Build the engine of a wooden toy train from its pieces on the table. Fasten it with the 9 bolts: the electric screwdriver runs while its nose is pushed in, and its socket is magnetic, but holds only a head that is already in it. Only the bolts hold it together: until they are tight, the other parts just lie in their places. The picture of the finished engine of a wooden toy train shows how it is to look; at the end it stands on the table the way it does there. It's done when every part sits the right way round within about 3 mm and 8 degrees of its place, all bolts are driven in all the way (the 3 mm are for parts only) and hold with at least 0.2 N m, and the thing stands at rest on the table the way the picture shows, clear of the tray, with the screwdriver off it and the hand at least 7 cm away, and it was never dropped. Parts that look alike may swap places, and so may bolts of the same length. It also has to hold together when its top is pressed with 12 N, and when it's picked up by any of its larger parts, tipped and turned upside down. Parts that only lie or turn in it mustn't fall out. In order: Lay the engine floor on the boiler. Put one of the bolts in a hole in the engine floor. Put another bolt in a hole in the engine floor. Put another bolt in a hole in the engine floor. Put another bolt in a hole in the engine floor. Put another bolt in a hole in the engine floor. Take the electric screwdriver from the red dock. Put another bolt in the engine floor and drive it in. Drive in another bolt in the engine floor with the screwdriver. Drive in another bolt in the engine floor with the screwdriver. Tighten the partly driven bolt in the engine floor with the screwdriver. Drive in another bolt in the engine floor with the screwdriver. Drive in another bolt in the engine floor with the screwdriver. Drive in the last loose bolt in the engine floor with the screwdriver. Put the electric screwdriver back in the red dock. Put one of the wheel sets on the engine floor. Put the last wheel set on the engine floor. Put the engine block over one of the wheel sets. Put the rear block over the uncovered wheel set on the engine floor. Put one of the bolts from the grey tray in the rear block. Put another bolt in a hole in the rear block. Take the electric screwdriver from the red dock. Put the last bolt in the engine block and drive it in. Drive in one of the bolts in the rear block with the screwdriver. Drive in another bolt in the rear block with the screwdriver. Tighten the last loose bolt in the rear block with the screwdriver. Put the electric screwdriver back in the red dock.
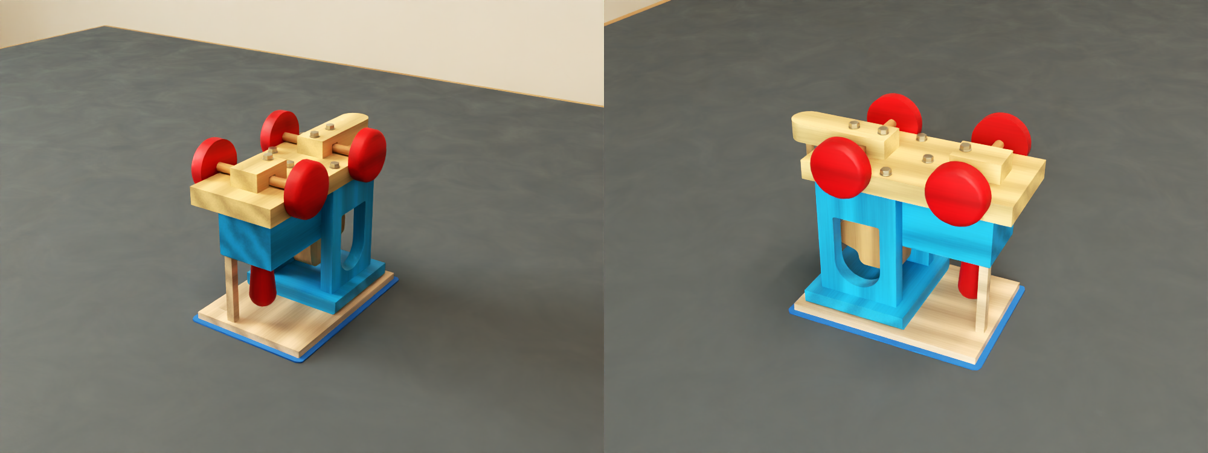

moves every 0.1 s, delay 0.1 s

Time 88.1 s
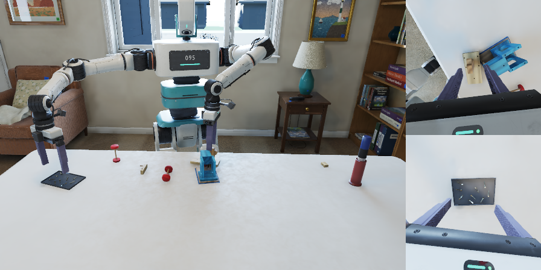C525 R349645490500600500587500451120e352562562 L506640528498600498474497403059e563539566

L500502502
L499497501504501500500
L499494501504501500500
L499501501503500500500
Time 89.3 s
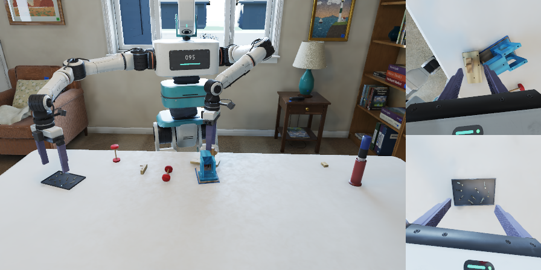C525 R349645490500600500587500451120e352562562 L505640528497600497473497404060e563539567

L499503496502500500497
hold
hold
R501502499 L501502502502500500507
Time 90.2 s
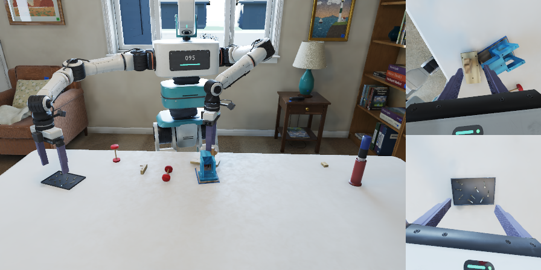C525 R349645489500600500587500451120e352562562 L505640527497600498474498404058e563540566

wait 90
L500502502501500500504
L500500502
L500497502
L500493502
L500491502500500499497
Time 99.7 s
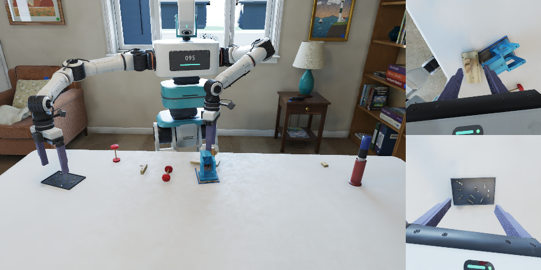C525 R349645489500600500587500451120e352562562 L505639527497600499474498404062e563539566

L501494503499500499500
L500498503498500499485
L500500504498500499500
L500501505498500499492
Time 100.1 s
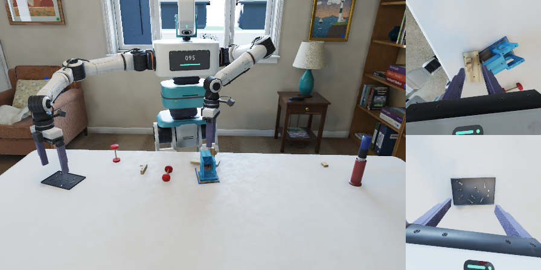C525 R349645489500600500587500451120e352562562 L505637529499600497474497404047e563537567

L500502505498500499500
L500503505498500499494
L500505504498500499500
L500509503
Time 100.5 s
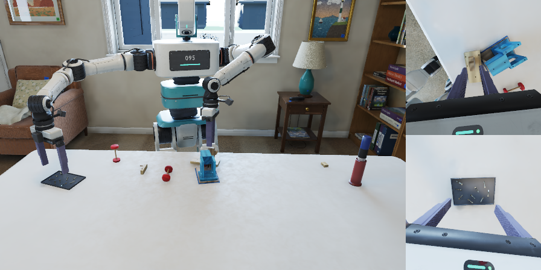C525 R349645489500600500587500451120e352562562 L505639531500600494473494404033e563536567

L500513501
L500516500
L500517499499500500500
L501516499
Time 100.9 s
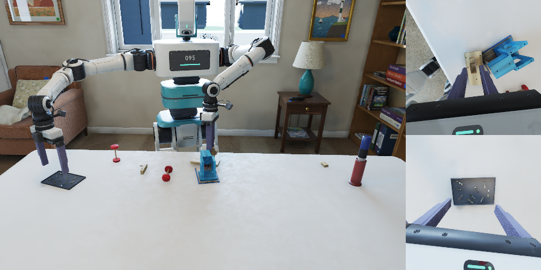C525 R349645489500600500587500451120e352562562 L505645531500600493474493404033e562540566

L500515498
L500515498e494507496
L500514499
L500512499
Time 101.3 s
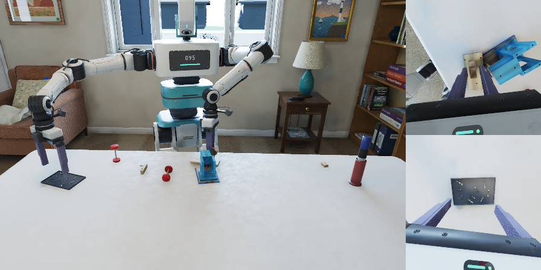C525 R349645489500600500587500451120e352562562 L505652530500600493474493404033e560543564

L500511500
L500508499
L500505499
hold
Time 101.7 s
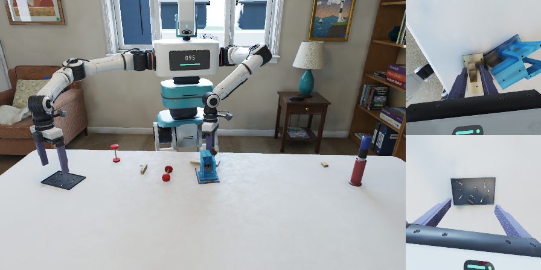C525 R349645489500600500587500451120e352562562 L505655530500600493474493404033e559545564

L500501500
hold
hold
hold
L500500500500500500467
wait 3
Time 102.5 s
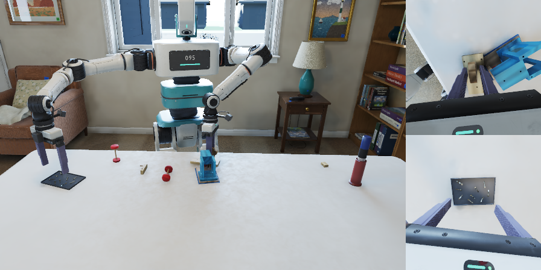C525 R349645489500600500587500451120e352562562 L505656530500600493474493404030e559545564

hold
hold
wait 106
R503499501500500499500 L500499500
R510495502500501498500 L500497501
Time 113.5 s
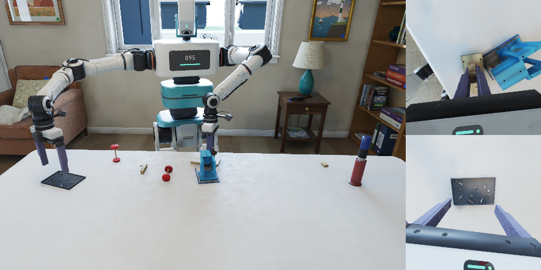C525 R349645489500600500587500451120e352562562 L505656530500600493474493404015e559545564

R520490503500501496503 L501491502
R533485504501501493500 L502483505
R541482506502502490496 L502474508
R545480507502503489500 L503465510
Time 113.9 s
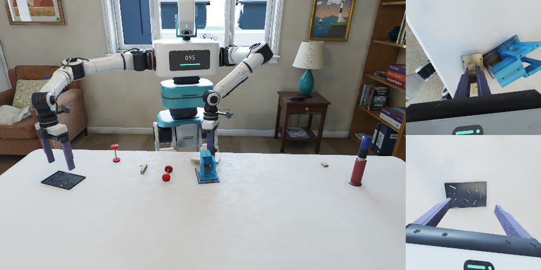C525 R360640491508600501586493449120e351560564 L506650532500600492473493404015e562540566

R547480507501503489493 L503460511
R548479507501503488500 L504460510500499502500
R547478507502502488488 L503464504498499507500e523480519
R548477507503502489500 L500472496495500513500
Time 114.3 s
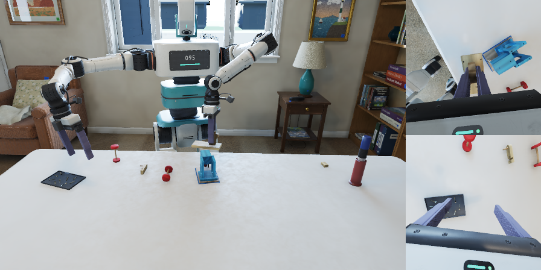C525 R381631494525597502581480445110e350559566 L507633536498600491474491404015e570530573

R549478506502502489500 L498479488492500519500
R548479505502502488500 L497484482490499525500
R547478505502503488496 L496486480490500528500
R547478506503503489500 L496487479490500528500
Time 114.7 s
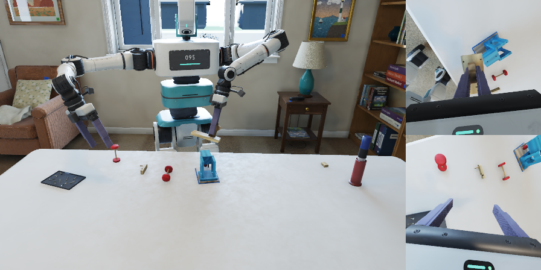C525 R402621497541591504575469442106e350559565 L506624530467592479481471406015e589537585

R547478506503502489500 L497486478489500529500
R548479506502502488500e504497494 L498484479489500529500
R547479506502502489495 L499483480490500528500
R545480506502502489500 L499484481490500527500
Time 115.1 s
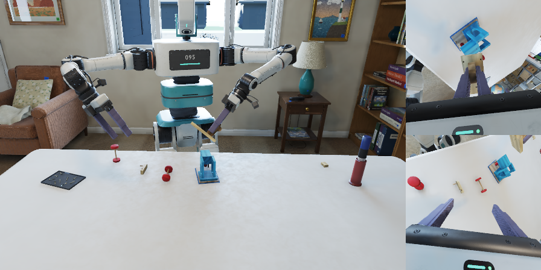C525 R423612499555583505567460437101e352558562 L505618521432565466498452412015e601557598

R544480505503502489500 L500485482490500527500
R545478505503502489500 L501483481490501528500e496558515
R546477506502501489496e507498490 L501482482490501528500
R545477506503501489500 L500482483491502528500
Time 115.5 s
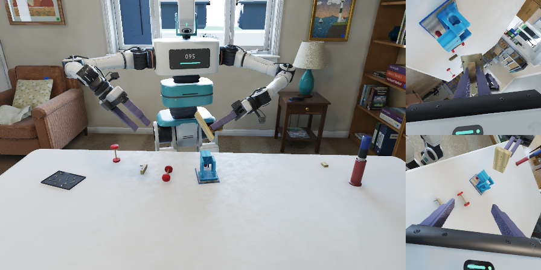C525 R443603502568573507558452434097e355558558 L505611513412528460519444419015e599582605

R545476506503502489500 L501483485492502525500
R546478506503502489500 L501488489493501518500
R546476505503502489496 L501492494496500511500
R545477506503501489500 L500496498498500505500
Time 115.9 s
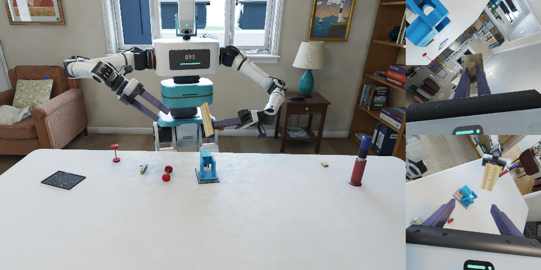C525 R463592505579561508548447430093e360559553 L506605507408494461535444425015e591596604

R542481506502501490500e512500488
R538490505502501492500 Le501501499
R533500504501501495500e512503489
R527508503
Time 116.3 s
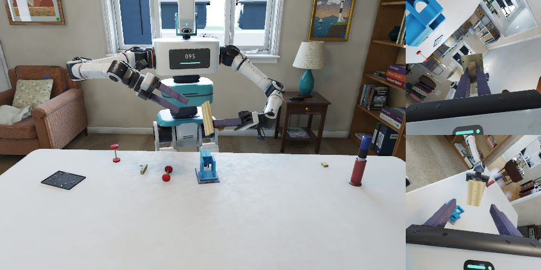C525 R481586507586550509540444427094e365560547 L506605507408492461537444426015e591597604

R522509502500500499503
R515510502
R509506500
hold
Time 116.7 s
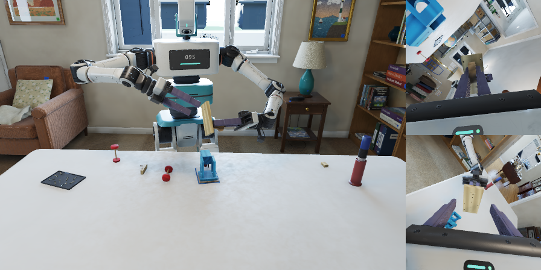C525 R489590508587549509539444427094e369561544 L506604507408492461537444426015e591596603

R500501500500501500496
hold
R500500500
R500500500500500500506
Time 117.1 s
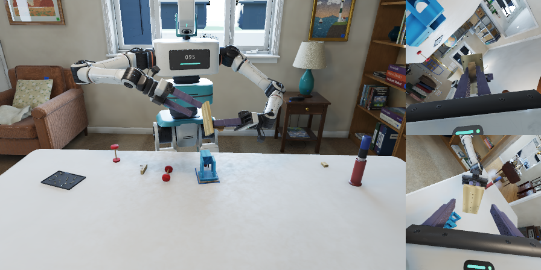C525 R490590508587549508539444427094e369561544 L506604507408492461536444426015e591596603

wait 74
R501500500500500500497
R503502501499500500507
R506504502499501500490
R510506503
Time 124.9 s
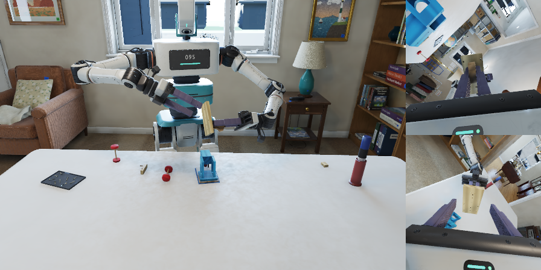C525 R491591508587549508539443427093e370561544 L506604507408492461536444426015e591596603

R514507503500502500487
R516509503
R516509503499501499497
R515508503
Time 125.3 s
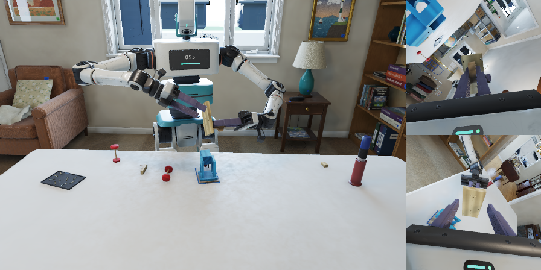C525 R497594510587549506537443426077e373563542 L506604507408492461536444426015e591596603

R513507502500501500500
R510506500
R507505500
R504504500
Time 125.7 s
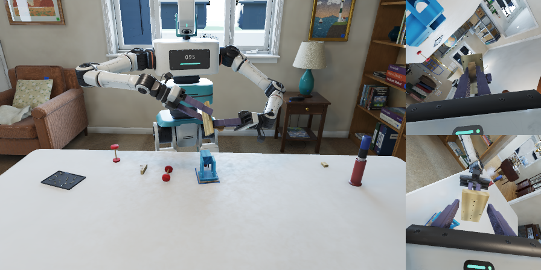C525 R502597510587549505536443426077e376563540 L506604507408492461536444426015e591596603

R503502500
hold
hold
hold
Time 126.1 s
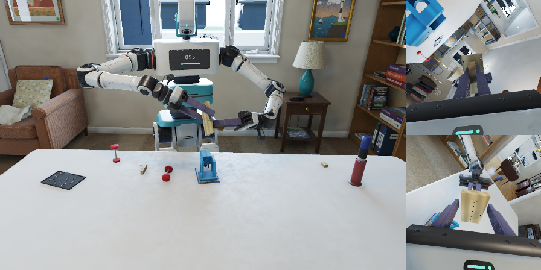C525 R503598510587549505536443426077e377564539 L506604507408492461536444426015e591596603

hold
R500500500500500500460
R500500500500500500460
R500500500500500500460
R500500500500500500460
R500499499500500500490
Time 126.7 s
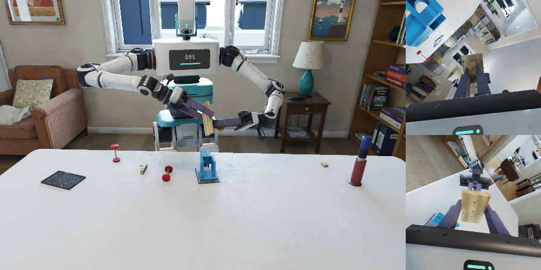C525 R503598510587549505536443426060e377564539 L506604507408492461537444426015e591596603

R500499499500500500490
R500499500500500500490
hold
R500500500
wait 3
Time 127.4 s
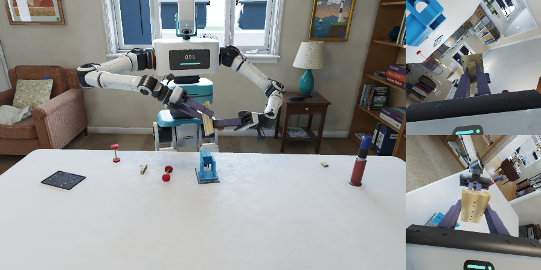C525 R503598510587549505537443426060e377564539 L506604507408491461537444426015e591596603

hold
hold
L500500500500500500515
L500500500500500500514
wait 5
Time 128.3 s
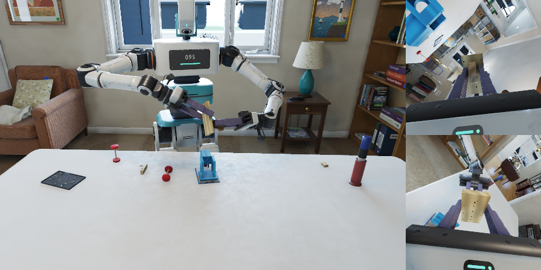C525 R503598510587549505536443426060e377564539 L506604507408491461537444426029e591596603

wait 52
R500500499498500500500 L501500501
R500502498494500503500 L504501503
R501505498488499508500e504481496 L509502505
R502508497480497513500 L518503508
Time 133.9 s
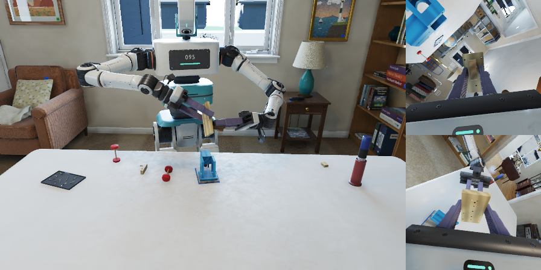C525 R503599510585552502538440430060e377563539 L507605508408492461537444426029e591596604

R501510494474495518500 L528503511500500499505
R500511493472493522500 L536503512499498497500
R499511493472492525500 L542504510497495493507
R498511493473491526500e535465492 L548504503494490486500
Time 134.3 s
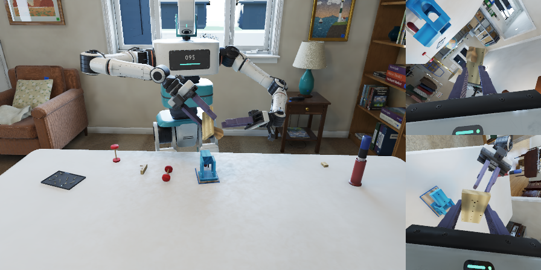C525 R503604507565574482566434465060e387546535 L523606513410496457537441428029e598593614

R498510493475490527500 L552504496492487480513e521473526
R498509493478489529500 L552504492491486476500
R498509493480488530500 L552505490492486474506
R498510494483488530500 L553505491493487472500
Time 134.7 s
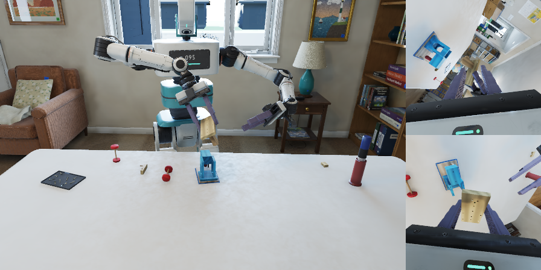C525 R503608504539585464590457495060e401535533 L543608511421516441528424442048e604584622

R498510494486489529500 L555504492494489471506
R498511496490491524500 L555505493496490470500
R499512498494494516500 L555506493497490470506
R499511499497497508500 L555504492498492470500
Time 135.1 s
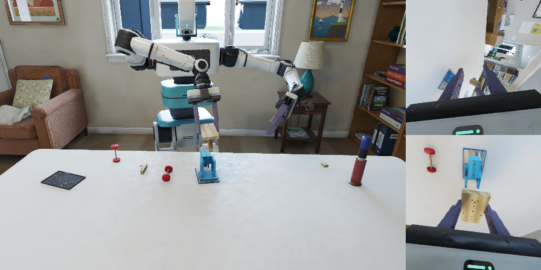C525 R502614502509587451599498515060e425529534 L570610507448543426495413452060e609570631

R499508500 L555504492500493469506
R500504500 L557504493501494469500
L558503494503494469507
L558503495505495468500
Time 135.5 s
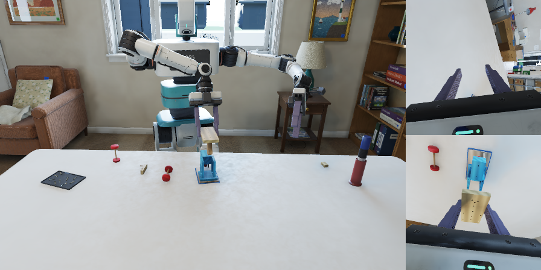C525 R501616501508586450599500516060e427530534 L592612504476560423465421450073e610566631

L557502494506496468506e499492486
L558503494508496469500
L558503495510497470506
L557503496512497470500
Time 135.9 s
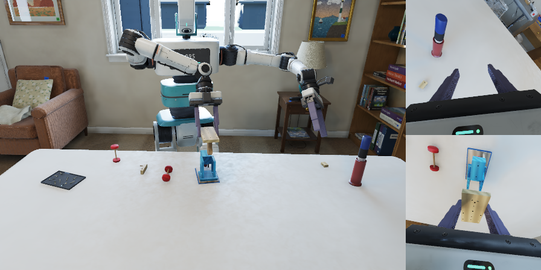C525 R502616502508586450599500516060e427529534 L621612502515571431435455439084e609563623

L556502496513497471505
L552502495513498475500
L545505494512498480500
L532510492508498486500
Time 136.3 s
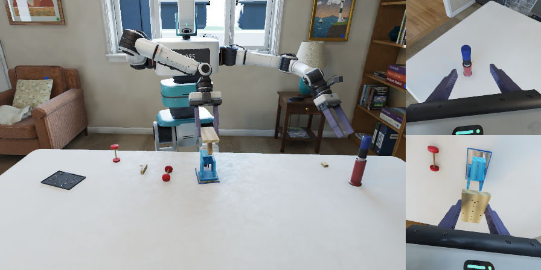C525 R502616502508586450599500516060e427529534 L643613499544572446427493432089e606563611

L520514491505499493500
L511512492502500497500
L505509494
hold
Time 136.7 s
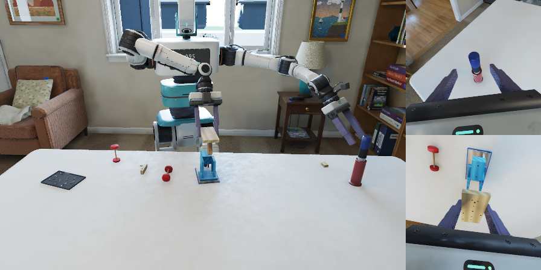C525 R502616502508586450599500516060e427529534 L650618496549571449427501432089e603565604

hold
hold
hold
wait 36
R500502503
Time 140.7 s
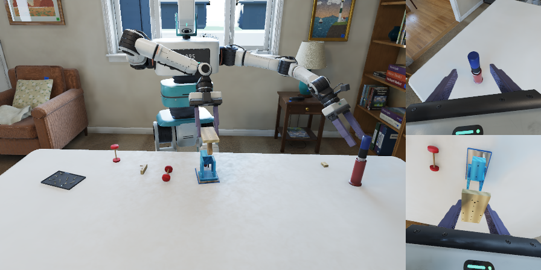C525 R502616502508586450599500516060e427529534 L650618496549571449427501432089e603565604

R499507508
R497513512
R496518514
R497522512
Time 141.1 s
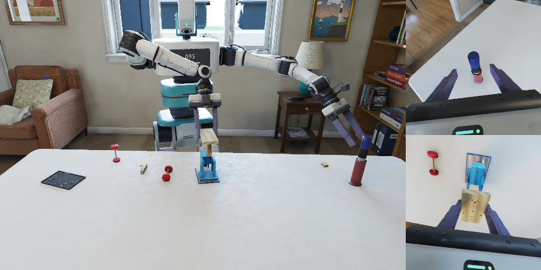C525 R500621506508586450599500516060e427531533 L650618496549571449427501432089e603565604

R499525508
R499526503
R499527501
R500525501
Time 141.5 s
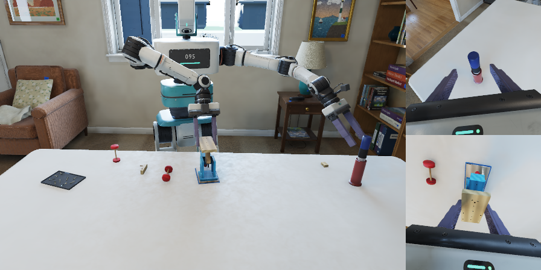C525 R500631508508586450599500516060e429536532 L650618496549571449427501432089e603565604

R500521502
R500515503
R500510503
R500505502
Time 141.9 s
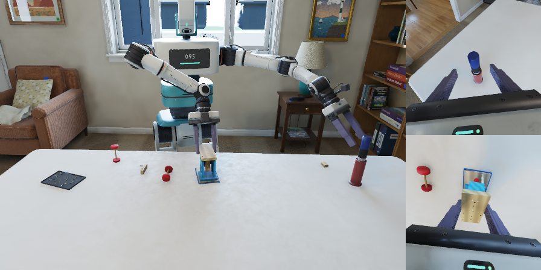C525 R500639509508586450599500516060e432541531 L650618496549571449427501432089e603565604

R500503501
R500503501
R501502500
R501502500
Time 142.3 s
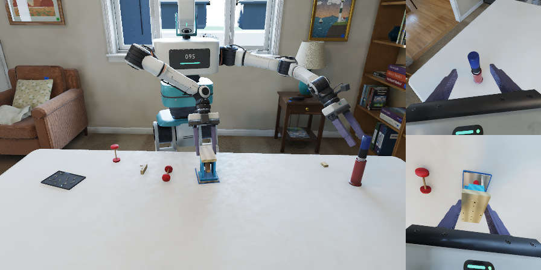C525 R500641509508586450599500516060e432543531 L650618496549571449427501432089e603565604

R500502500
hold
R500501500
R500502500
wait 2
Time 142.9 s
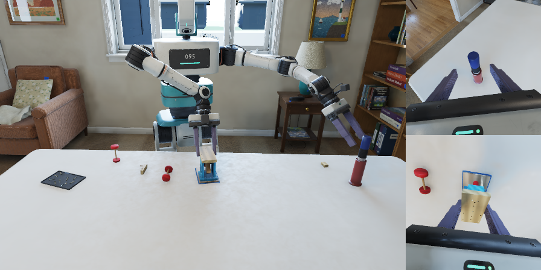C525 R500642509508586450599500516060e433543531 L650618496549571449427501432089e603565604

hold
hold
R500501500
R500500500
hold
hold
R500501500
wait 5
R499500500
R499499500
R499500500
hold
R500501500
